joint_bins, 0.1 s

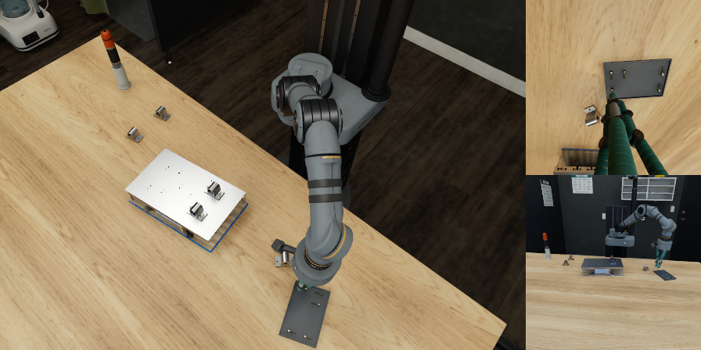R joints -25 -21 48 72 -25 74 -125, 521 365 55, 0 -10 -100, 47 88 -8, 12. Torso joints 656. Base. Camera 866 535 1080, -42 -38 -83, -67 74 0

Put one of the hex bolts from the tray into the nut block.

125 117 123 149 106 120 155 19 128 128 128 128
